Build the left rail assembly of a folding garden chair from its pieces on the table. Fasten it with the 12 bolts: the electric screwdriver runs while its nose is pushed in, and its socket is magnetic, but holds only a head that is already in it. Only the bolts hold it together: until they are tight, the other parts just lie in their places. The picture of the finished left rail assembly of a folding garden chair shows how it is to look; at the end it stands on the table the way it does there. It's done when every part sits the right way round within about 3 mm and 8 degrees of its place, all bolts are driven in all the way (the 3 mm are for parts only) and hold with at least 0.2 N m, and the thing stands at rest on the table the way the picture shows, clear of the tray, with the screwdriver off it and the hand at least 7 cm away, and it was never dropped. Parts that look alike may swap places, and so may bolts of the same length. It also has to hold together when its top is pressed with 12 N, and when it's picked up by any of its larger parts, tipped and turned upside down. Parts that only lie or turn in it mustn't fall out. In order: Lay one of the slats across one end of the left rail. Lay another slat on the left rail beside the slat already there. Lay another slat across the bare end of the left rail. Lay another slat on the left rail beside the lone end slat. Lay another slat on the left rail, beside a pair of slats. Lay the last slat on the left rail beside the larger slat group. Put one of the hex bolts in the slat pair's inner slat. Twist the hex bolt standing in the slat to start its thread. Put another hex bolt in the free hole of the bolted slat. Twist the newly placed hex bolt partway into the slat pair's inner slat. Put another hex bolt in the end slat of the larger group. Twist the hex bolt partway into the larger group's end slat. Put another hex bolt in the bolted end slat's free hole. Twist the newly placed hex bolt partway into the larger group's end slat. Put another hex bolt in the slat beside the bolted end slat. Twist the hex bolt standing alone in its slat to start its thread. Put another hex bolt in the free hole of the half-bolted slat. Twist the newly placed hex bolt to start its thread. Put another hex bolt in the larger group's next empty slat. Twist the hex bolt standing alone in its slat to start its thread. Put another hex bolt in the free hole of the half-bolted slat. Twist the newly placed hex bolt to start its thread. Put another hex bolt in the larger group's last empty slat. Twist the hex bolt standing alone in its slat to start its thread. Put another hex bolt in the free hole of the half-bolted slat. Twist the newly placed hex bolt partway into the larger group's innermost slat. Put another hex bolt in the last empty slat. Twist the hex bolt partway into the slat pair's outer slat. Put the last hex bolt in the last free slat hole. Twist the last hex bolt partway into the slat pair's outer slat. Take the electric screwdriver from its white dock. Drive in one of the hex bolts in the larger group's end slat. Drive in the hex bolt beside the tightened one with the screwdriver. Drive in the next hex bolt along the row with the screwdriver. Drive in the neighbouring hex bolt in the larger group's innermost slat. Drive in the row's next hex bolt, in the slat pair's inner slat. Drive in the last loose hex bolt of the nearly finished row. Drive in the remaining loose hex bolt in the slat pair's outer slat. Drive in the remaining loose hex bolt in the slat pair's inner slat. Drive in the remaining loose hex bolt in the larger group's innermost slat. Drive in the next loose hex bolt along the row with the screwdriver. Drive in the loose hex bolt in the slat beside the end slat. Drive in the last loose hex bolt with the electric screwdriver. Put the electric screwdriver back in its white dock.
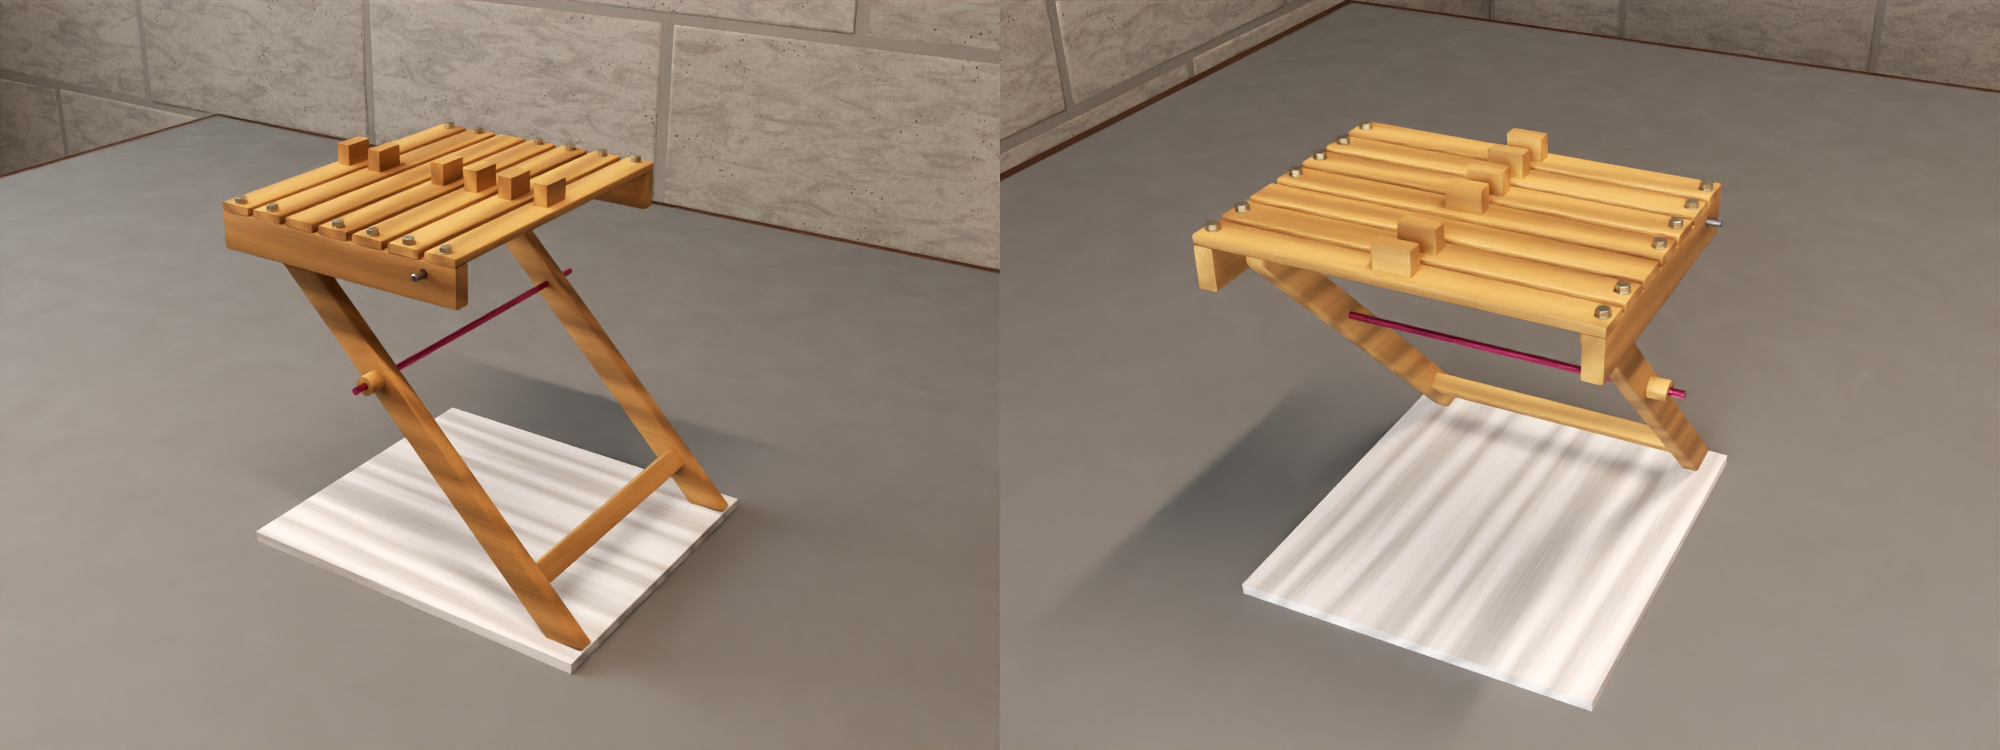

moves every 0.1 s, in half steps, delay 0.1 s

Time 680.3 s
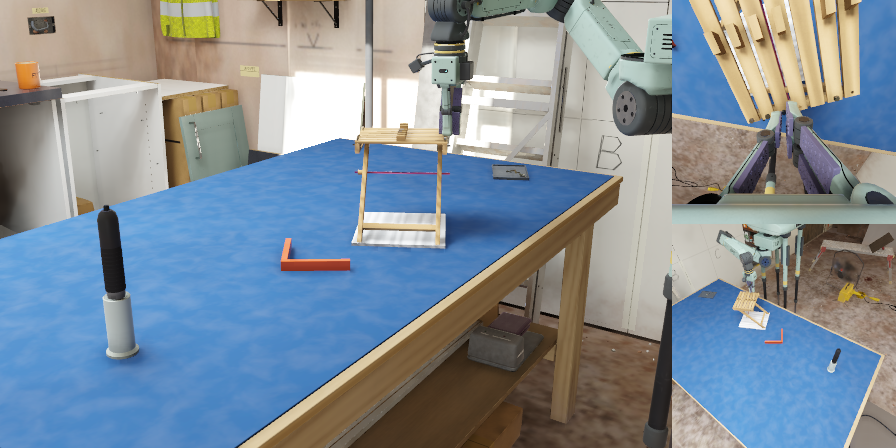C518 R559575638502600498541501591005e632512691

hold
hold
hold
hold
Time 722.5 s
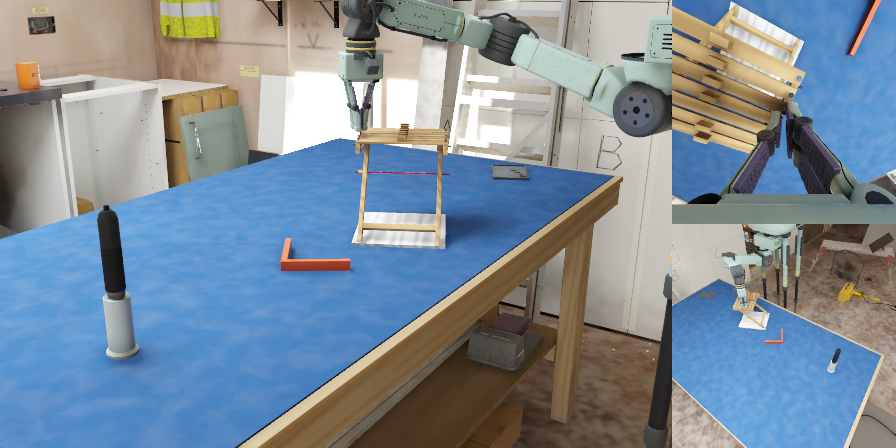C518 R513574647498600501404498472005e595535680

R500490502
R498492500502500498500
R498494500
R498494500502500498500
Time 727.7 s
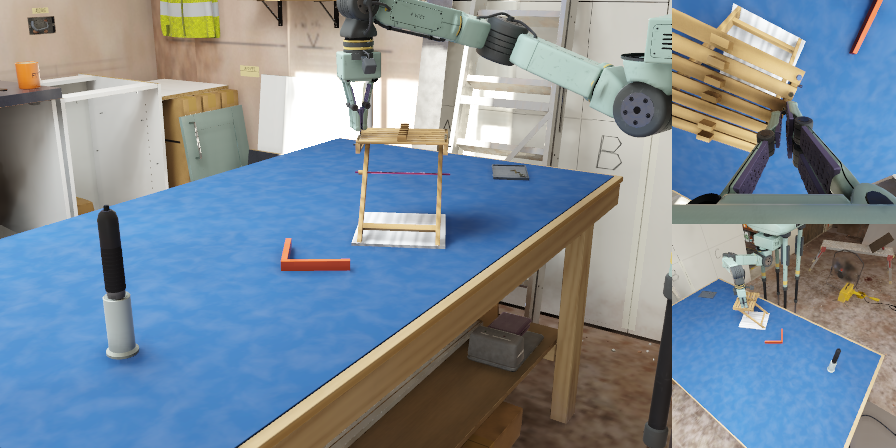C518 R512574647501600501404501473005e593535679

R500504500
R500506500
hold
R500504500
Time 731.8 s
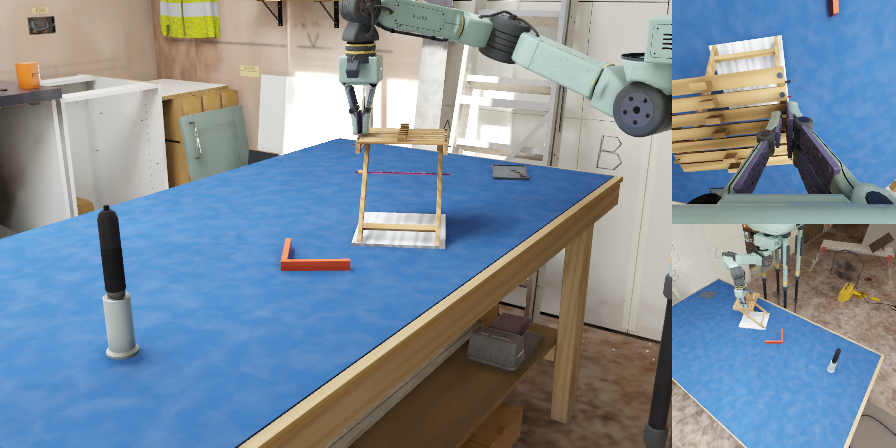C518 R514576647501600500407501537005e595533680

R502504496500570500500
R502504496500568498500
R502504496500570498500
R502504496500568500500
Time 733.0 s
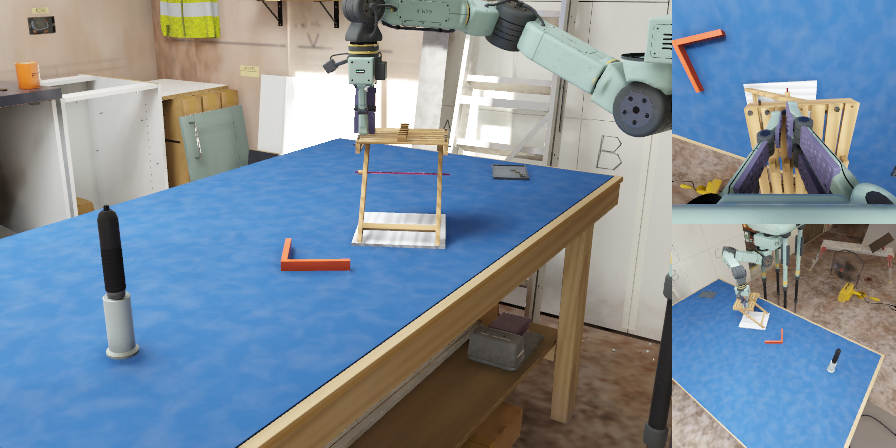C518 R515576644500600499526501597005e598526679

R500504500500512498500
hold
R500504500500500500500
hold
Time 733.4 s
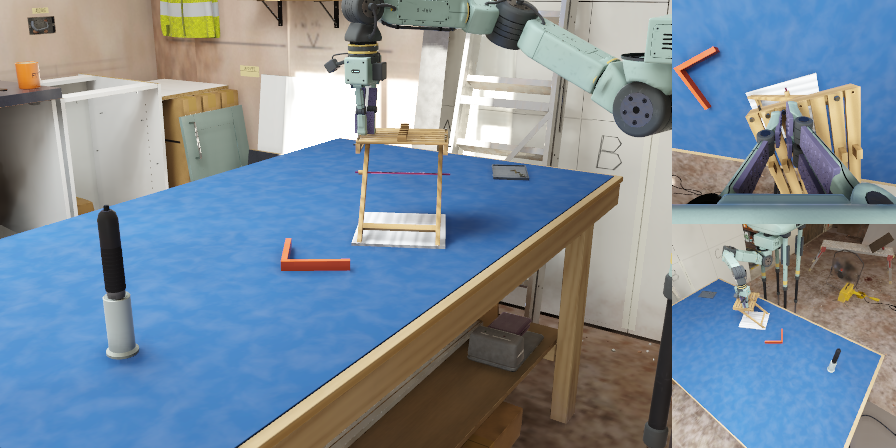C518 R515576644501600499540501591005e598525678

Re502492496
hold
hold
R500504502500500500514
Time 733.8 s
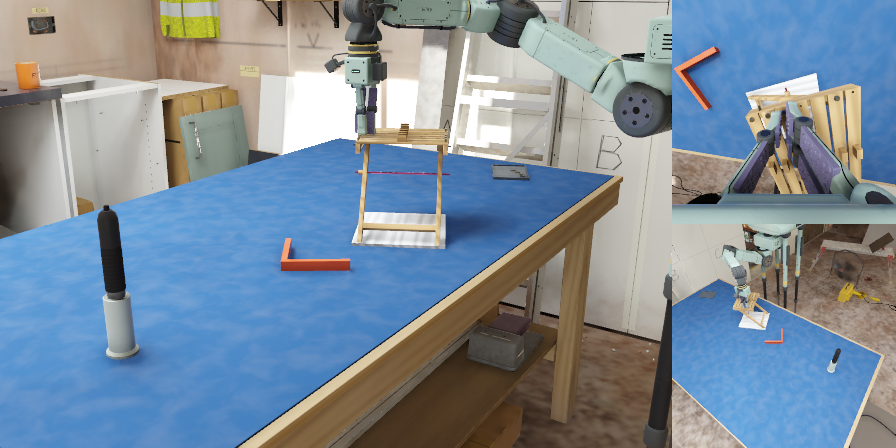C518 R515576644501600499540501591005e598524678

R500504502500500500506
hold
hold
R500498500500496500500
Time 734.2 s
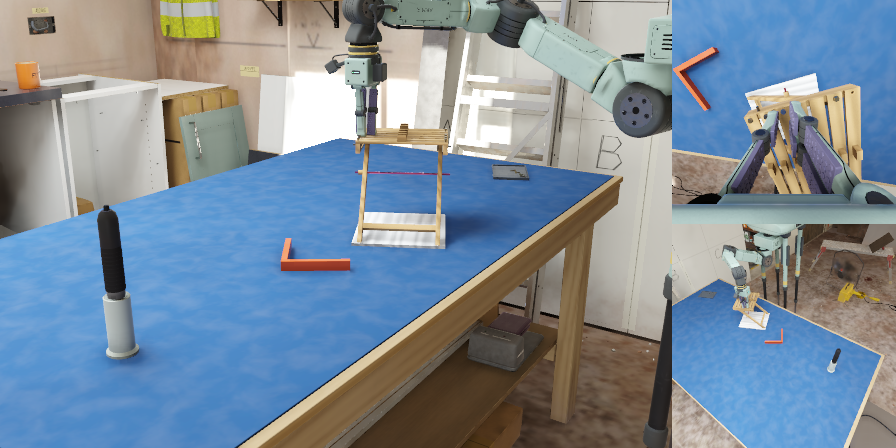C518 R515576644501600499541501591012e598524678

R500498500500486500500
R500498500500472498500
R500498502500452498500
R500498504500438500500
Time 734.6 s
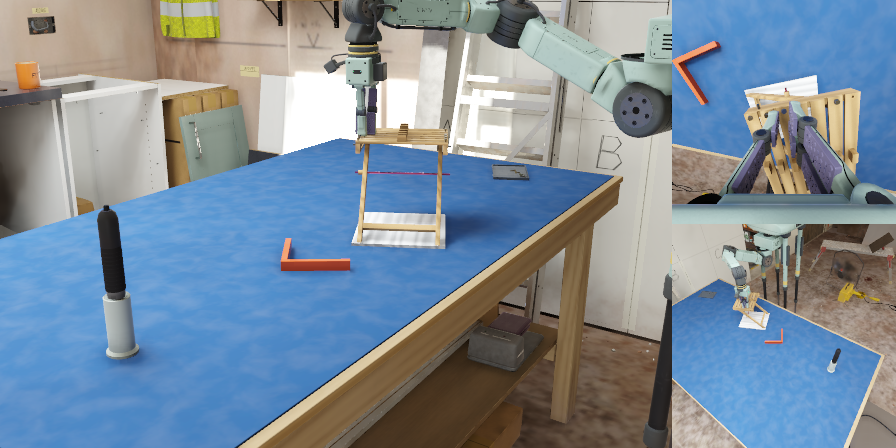C518 R515576644501600499531501595012e598525678

R502500504500430500500
R500500504500428500500
R498500504500430500500
R498502504500428500500
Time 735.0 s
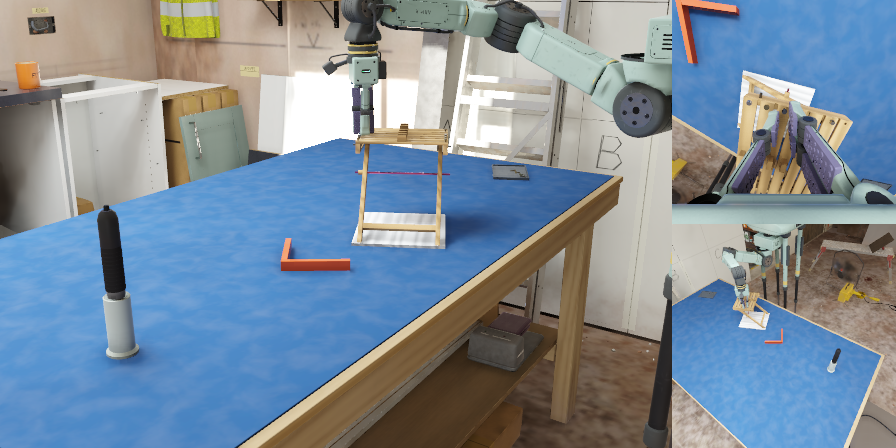C518 R515576645502600500477501597012e597528679

R498502504500430500500
R498500502500428500500
R496500502500428500500
R496500502500430500500
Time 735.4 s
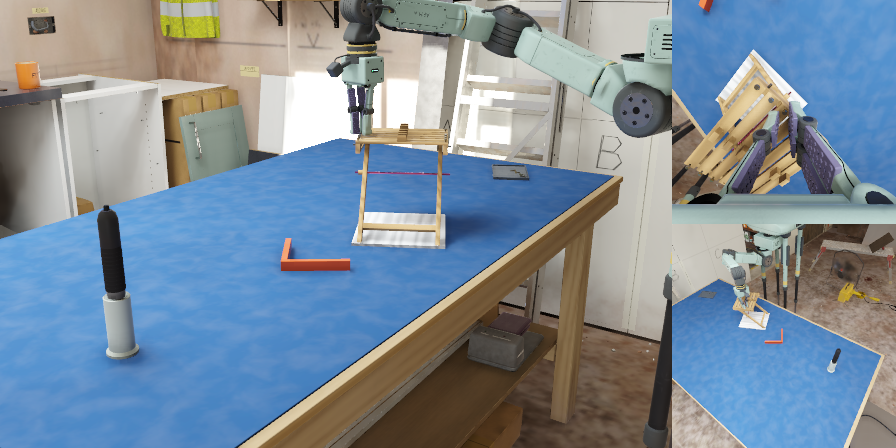C518 R514576646502600500431501572012e596531679

R496500502500430500500
R496500502500430500500
R496500500500430500500
R496500500500430500500
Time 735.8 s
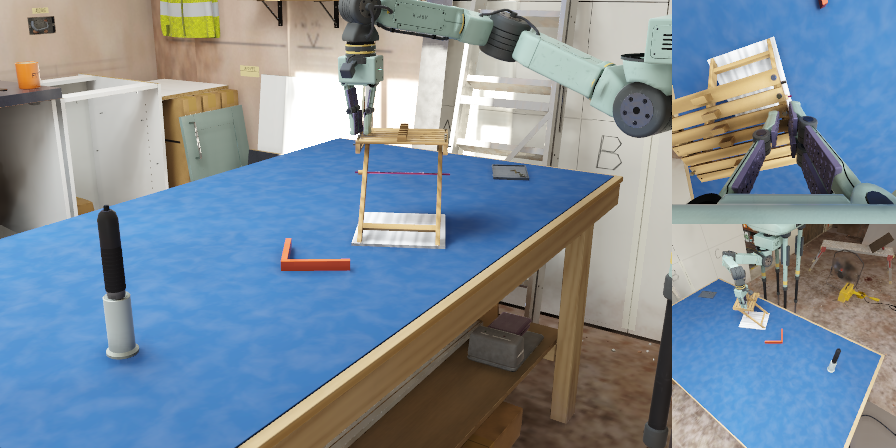C518 R514576646501600501406501535012e595533679

R496500500500428500500
R498500500500432500500
R498500500500450500500
R498500500500472500488
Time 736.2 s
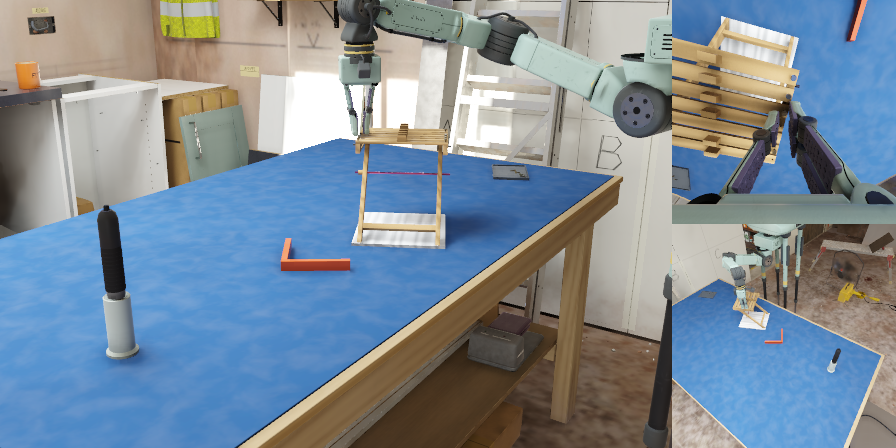C518 R513576646501600501401501485012e594535679

R500500500500488500500
hold
hold
R500502500500500500500
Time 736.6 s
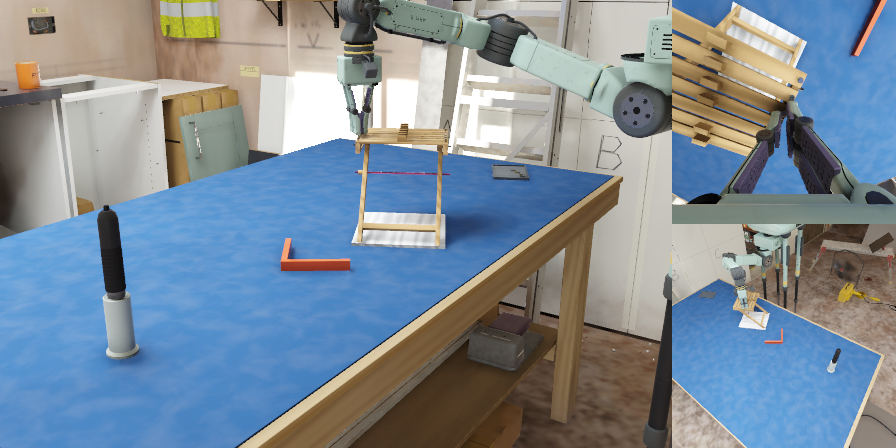C518 R513576646501600501404501472006e593535679

hold
R500504500
hold
hold
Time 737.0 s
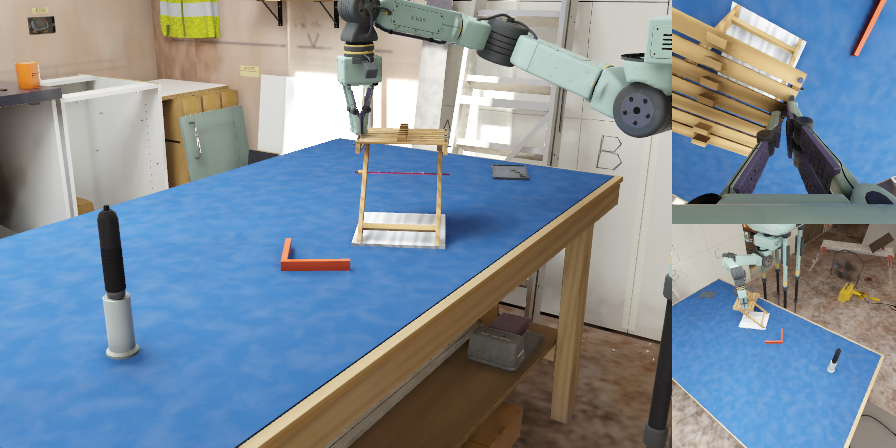C518 R513576646500600501404501472005e593535679

hold
R502504500500506500500
R502504500500532500500
R504504500500560500500
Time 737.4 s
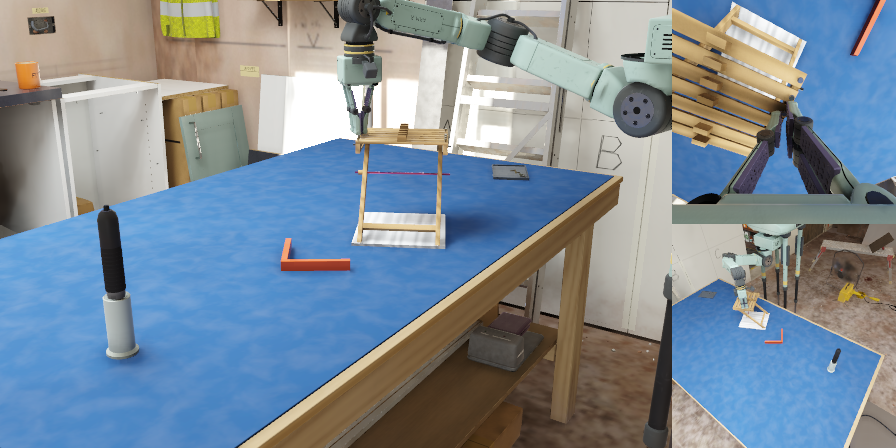C518 R513576646500600501404500473005e594535680

R504504500500576498500
R504504500500578498500
R504504500500578500500
R506504498500580500500
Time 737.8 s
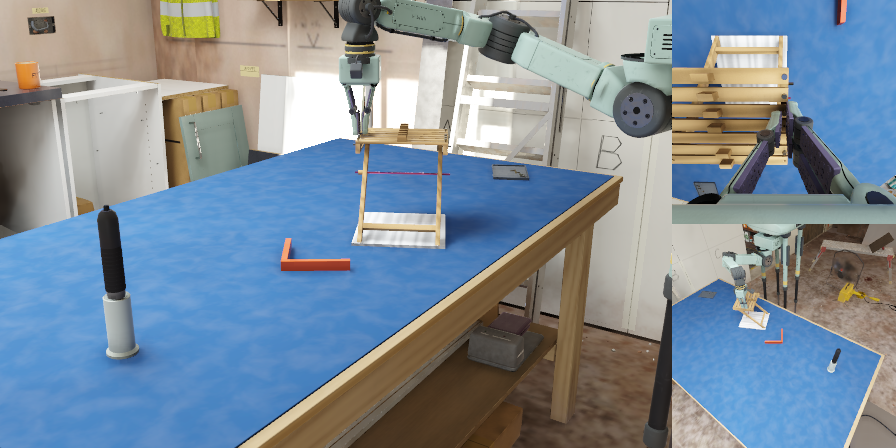C518 R513576646501600501404501528005e595533680

R504504498500580500500
R504504498500578498500
R504504496500580498500
R504504496500580498500
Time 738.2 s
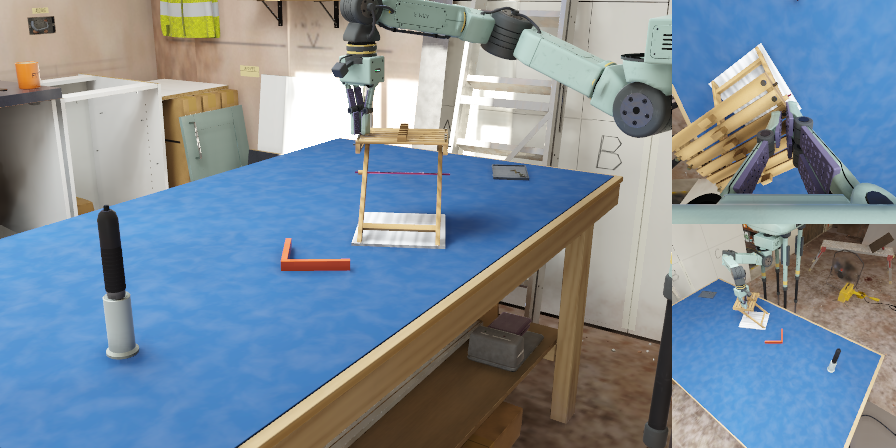C518 R514576646501600500429500570005e596531679

R504504496500580500500
R504504496500578500500
R502506496500578498500
R502506496500578498500
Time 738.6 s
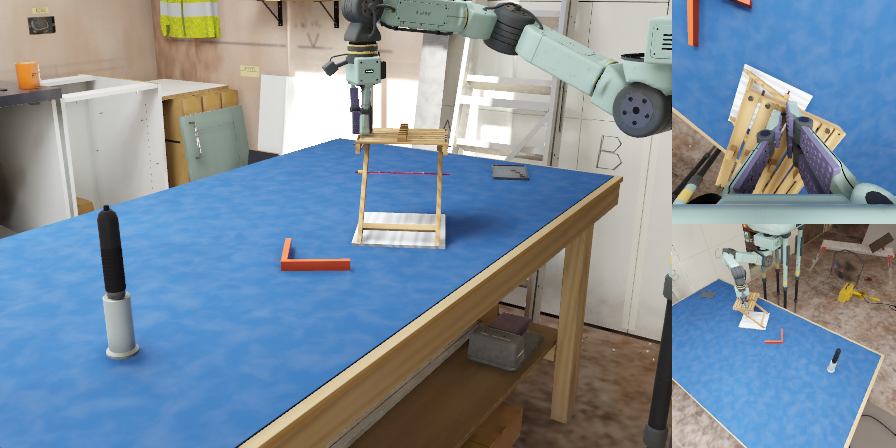C518 R515576645501600500478500598005e597528679

R502504496500578500500
R500504496500576500500
R500504498500548500500
R502504498500520500500
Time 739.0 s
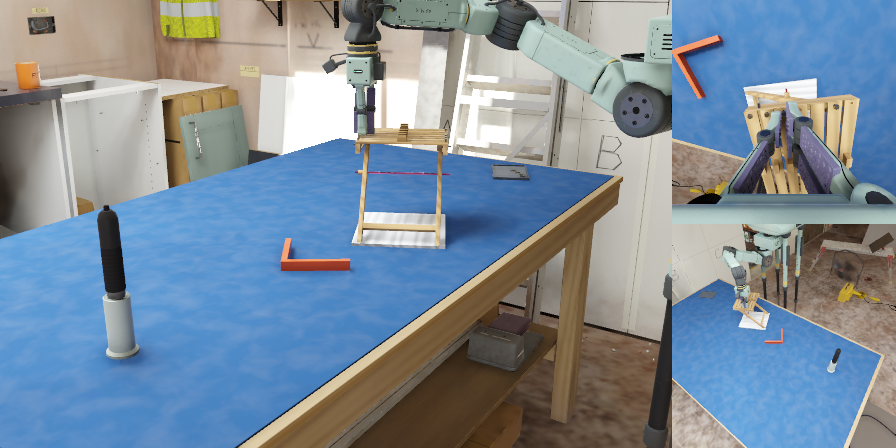C518 R515576644501600499537500593005e597525678

hold
hold
hold
hold
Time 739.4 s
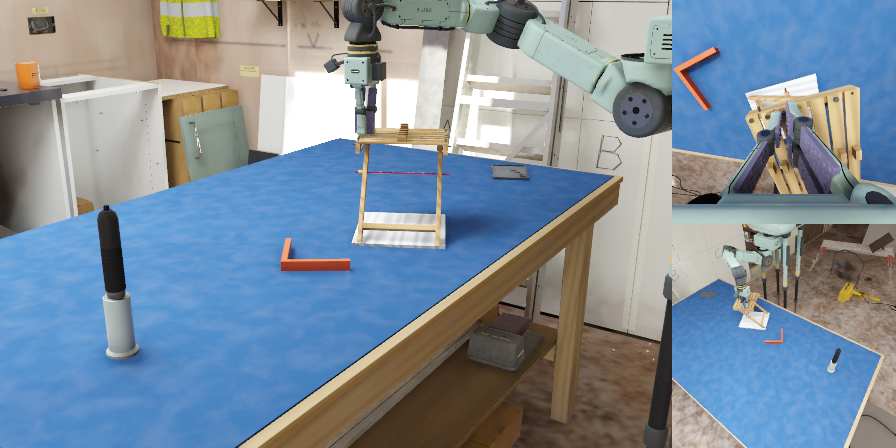C518 R515576644501600499540501592005e598525678

hold
hold
R500504500500500498514
R500504500500500498506
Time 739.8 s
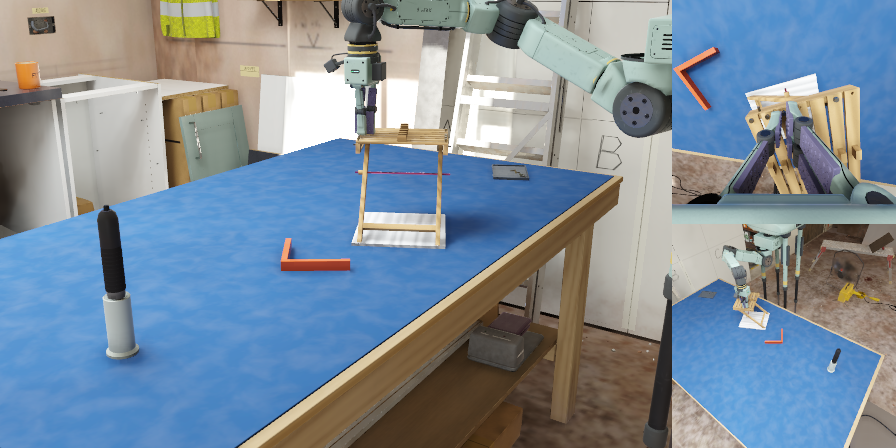C518 R515576644501600499540501592005e598525678

R500504500500500500500
R500502500
R500500500500494500500
R500498500500480500500
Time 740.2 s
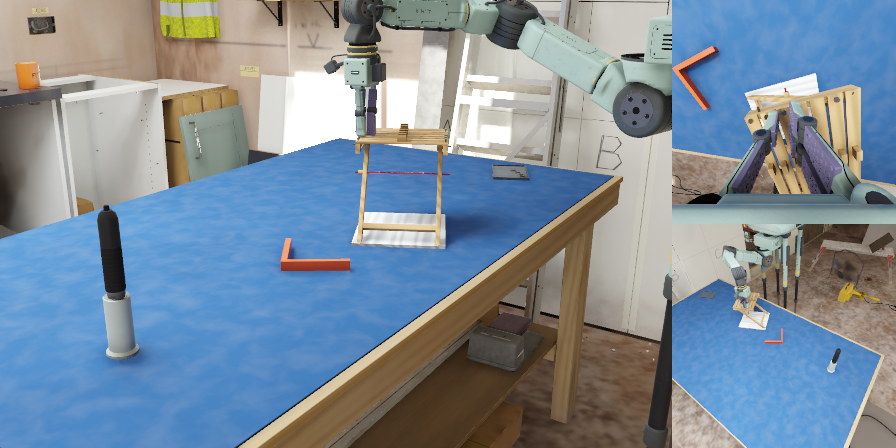C518 R515576644501600499540500592012e597525678

R500498502500462500500
R502498504500444500500
R500500504500434498500
R500500504500430500500
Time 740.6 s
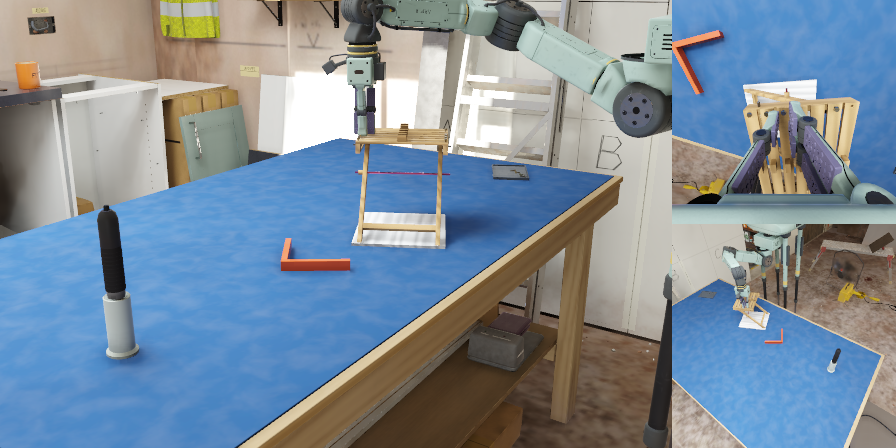C518 R515576645502600499509500600012e597527678

R498500502500428500500
R500500504500430500500
R498500504500430500500
R498500504500428500500
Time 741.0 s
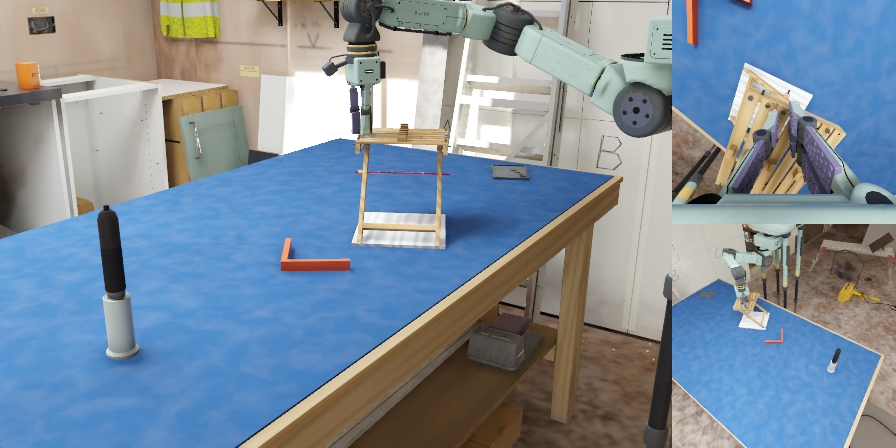C518 R515576646502600500459501591012e596530679

R498502502500430500500
R498502502500430500500
R496500502500428500500
R496500502500428500500
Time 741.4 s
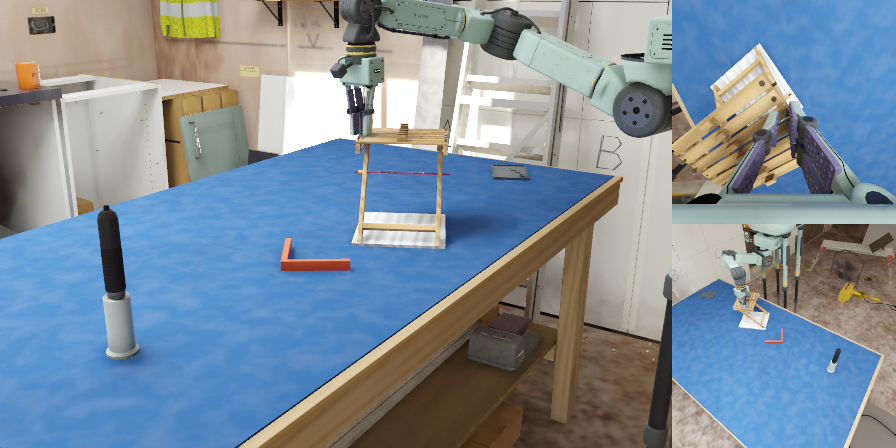C518 R514576646501600501419501559012e595532679

R496500500500428500500
R496500502500430500500
R496500500500430500500
R496500500500430500500
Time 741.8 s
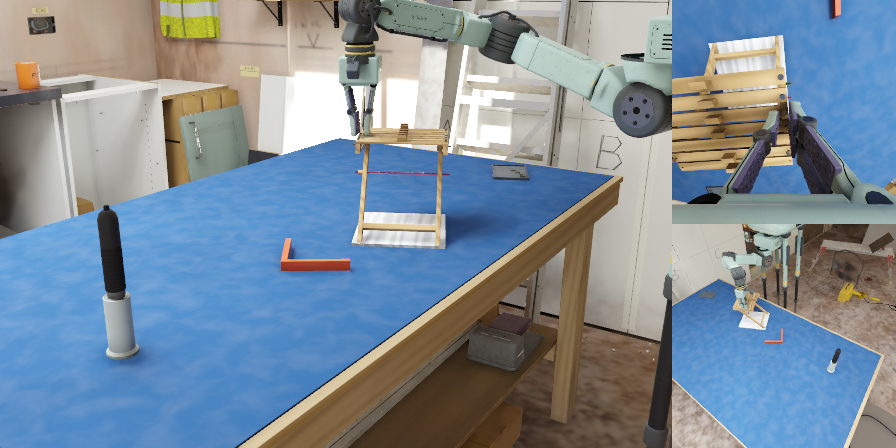C518 R513576646501600501401501510012e594535679

R498500500502442500500
R498500500500460500500
R500500500500480500488
R500500500
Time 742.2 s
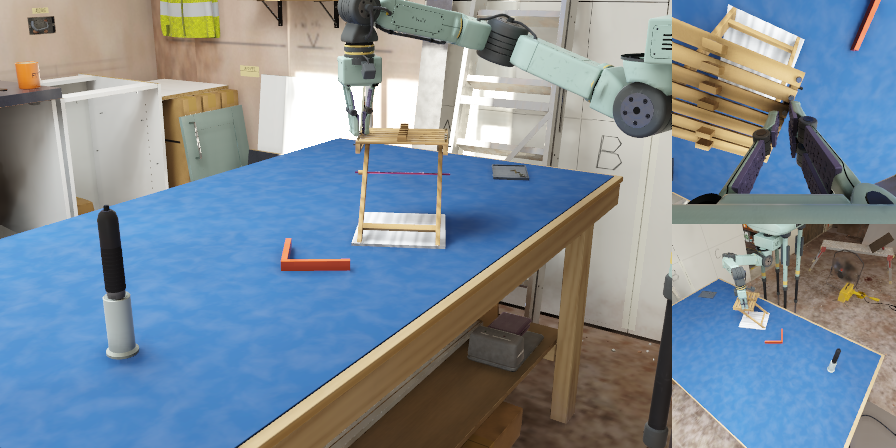C518 R513576646500600501404501474012e593536679

hold
R500500500500500500500
hold
R500502500
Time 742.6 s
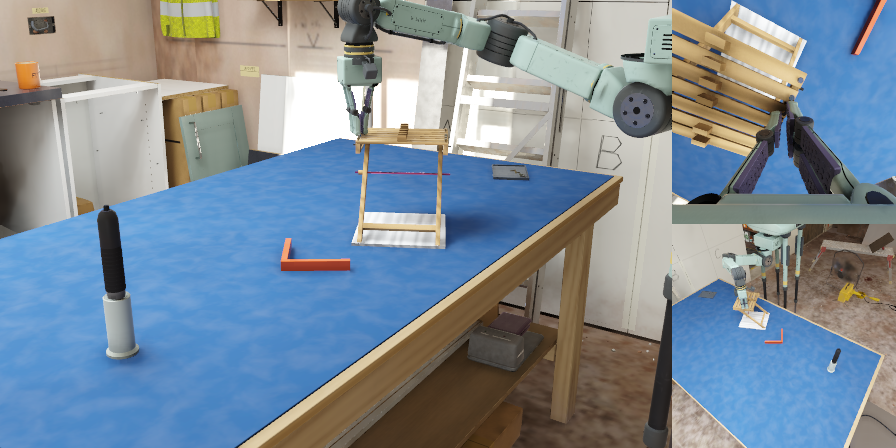C518 R513576646500600502404501472006e593536679

R500504500
R500506500
hold
R500504500
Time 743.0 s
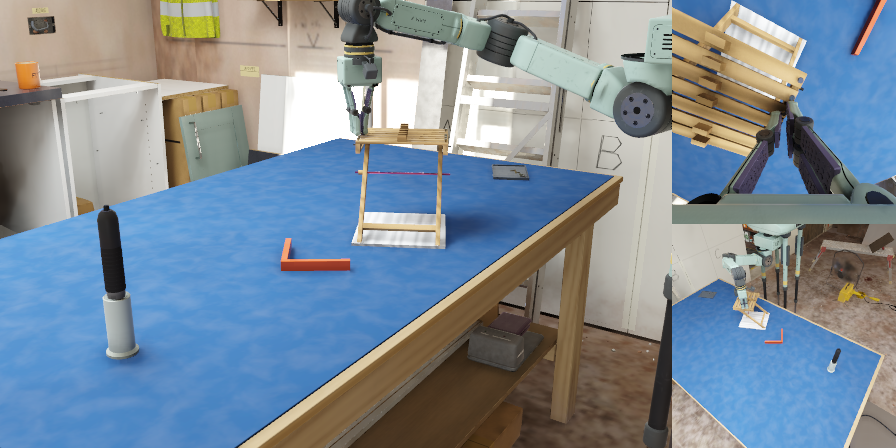C518 R513576646500600502404501472006e593536679

R502504500500518500500
R504504500500548500500
R504504500500570500500
R504504500500576500500
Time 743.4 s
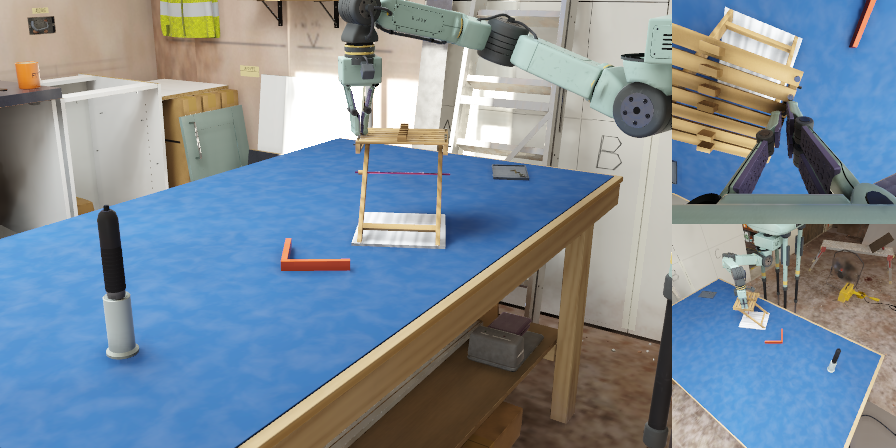C518 R513576646500600502400500494006e594535680

R504504500500578500500
R504504500500580498500
R504504498500578498500
R504504498500578500500
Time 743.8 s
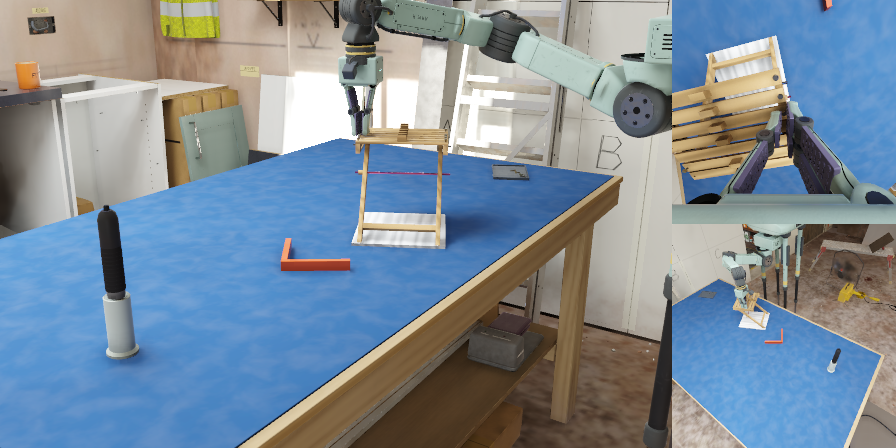C518 R514576646502600501412501548006e595532679

R504504498500578500500
R504506498500578500500
R504506496500580500500
R502504496500578498500
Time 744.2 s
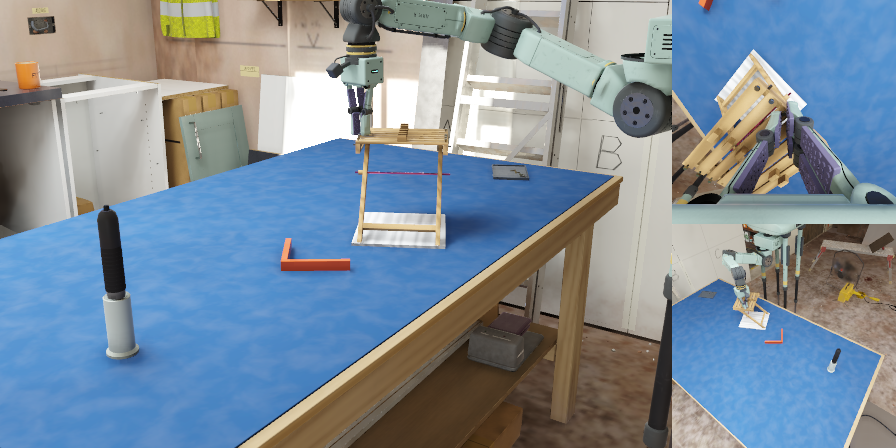C518 R514576646501600500446500584006e596531679

R502504496500578498500
R502506496500580498500
R502506496500580500500
R500506496500580500500
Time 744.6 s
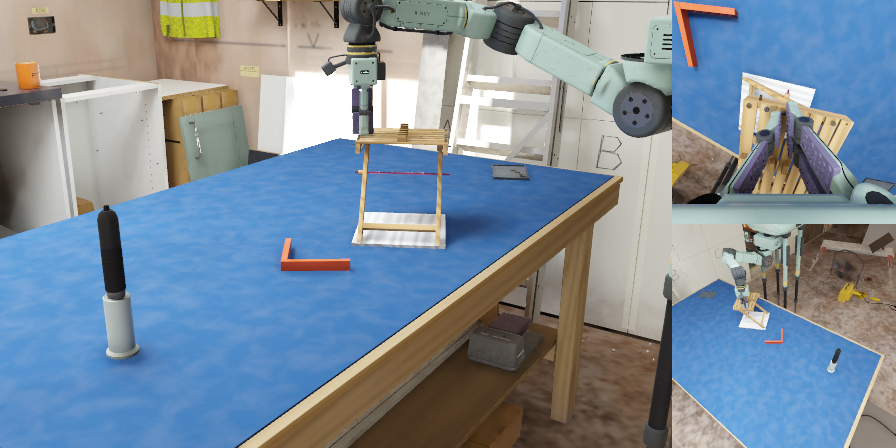C518 R515576645502600499499501600006e597528679

R500502498500562498500
R500500500500530498500
R502498500
hold
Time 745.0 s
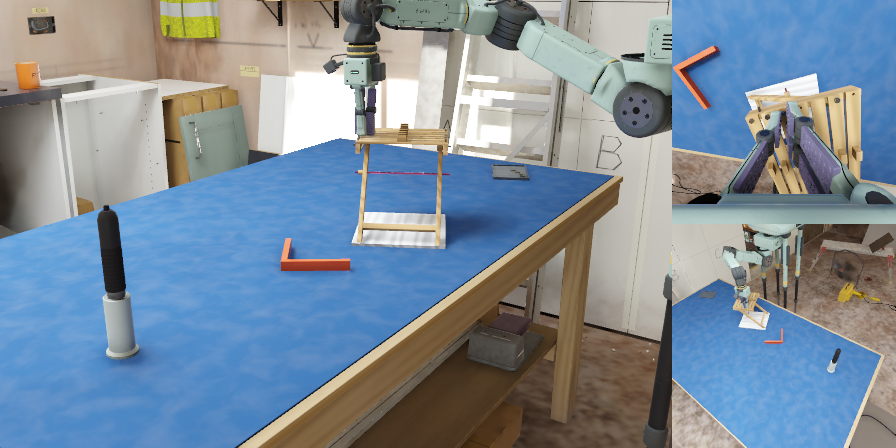C518 R514576644501600499540501592006e597526678

hold
hold
hold
hold
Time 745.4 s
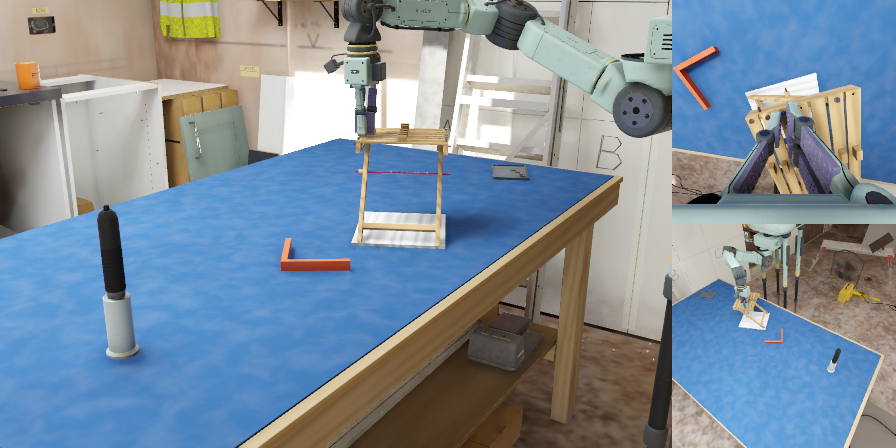C518 R515576644501600499540500592006e597525678

hold
hold
hold
R502498500
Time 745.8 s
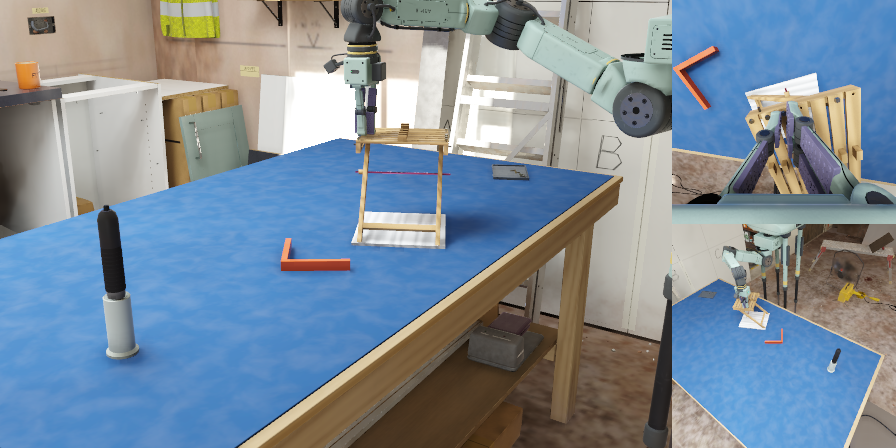C518 R515576644501600499540500592006e597525678

Re496512504
R500498500500500500514
R500500500500500500506
hold
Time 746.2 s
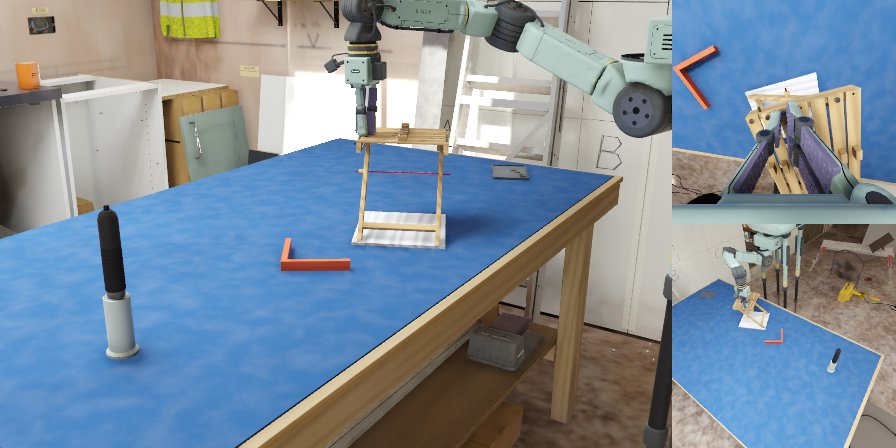C518 R515576644501600499540500592007e597527678

hold
R498500500
hold
hold
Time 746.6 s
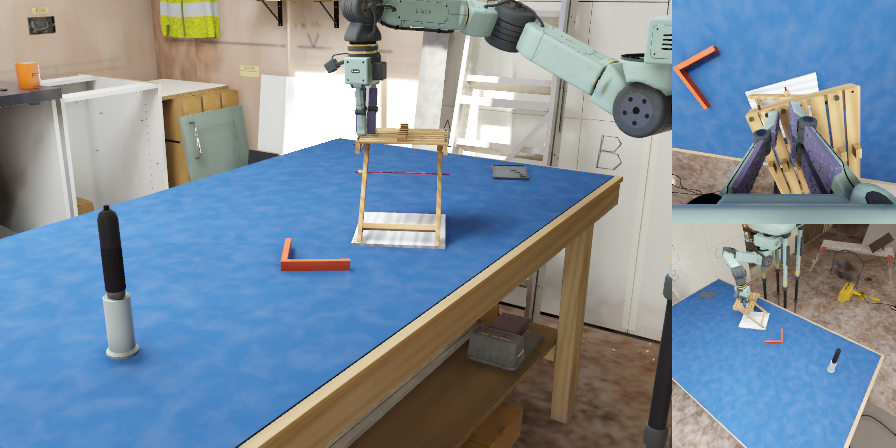C518 R515576644501600499540500592012e597527678

hold
hold
hold
hold
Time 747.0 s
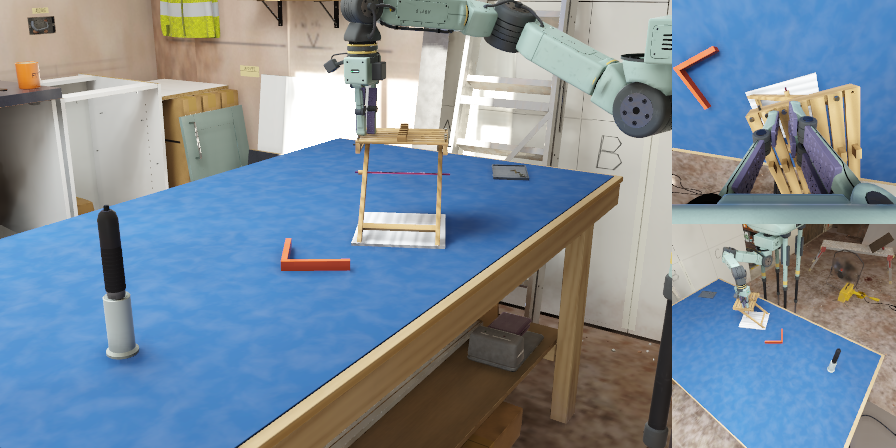C518 R515576644501600499540500592012e597527678

hold
R500500500500500500488
hold
hold
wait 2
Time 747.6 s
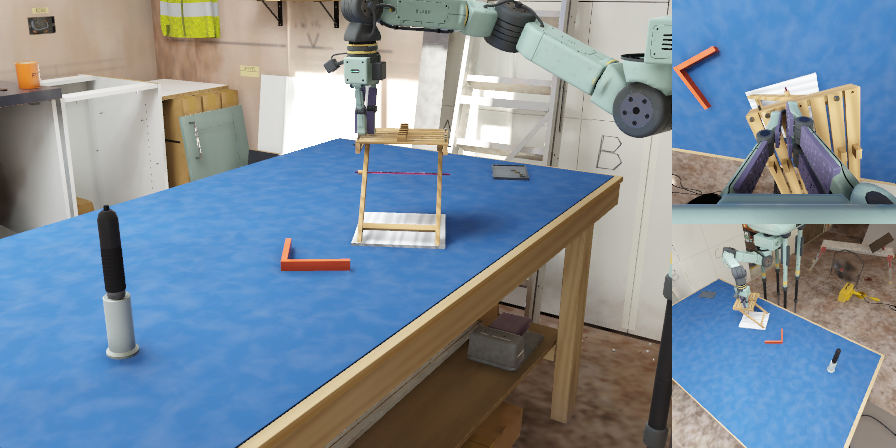C518 R515576644501600499540500592005e597527678

hold
hold
R500498500
hold
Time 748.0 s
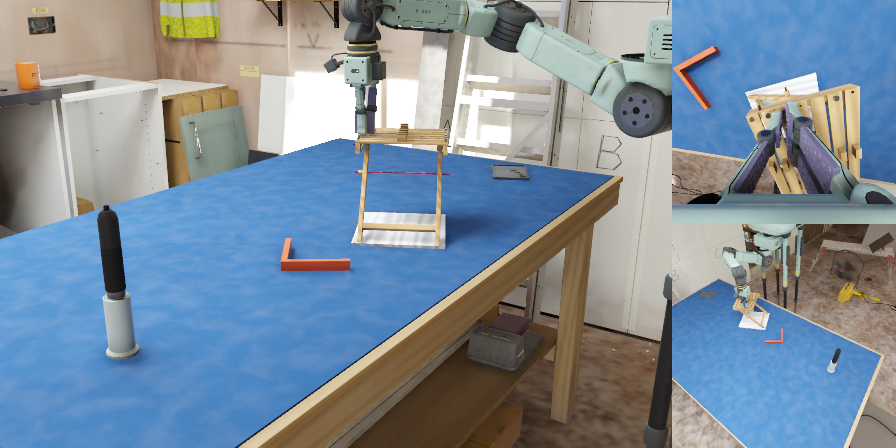C518 R515576644501600499540500592004e597527678

hold
hold
hold
hold
hold
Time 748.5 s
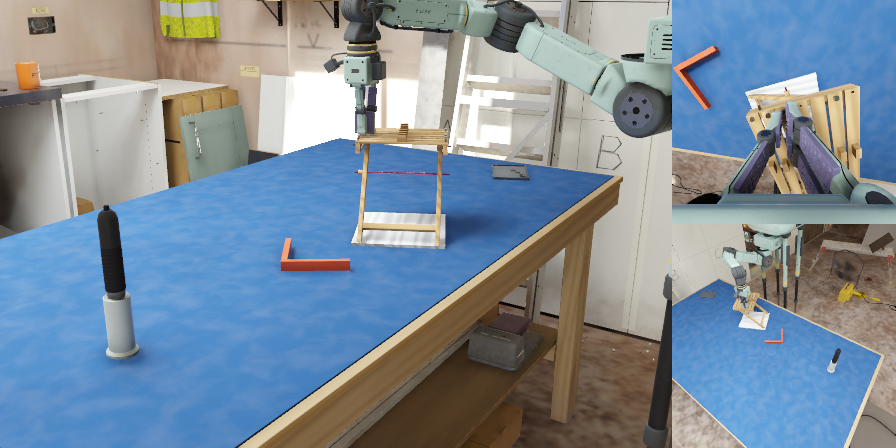C518 R515576644502600499540500592004e597527678

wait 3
R500500500
hold
R500502500500500500514
R500502500500500500506
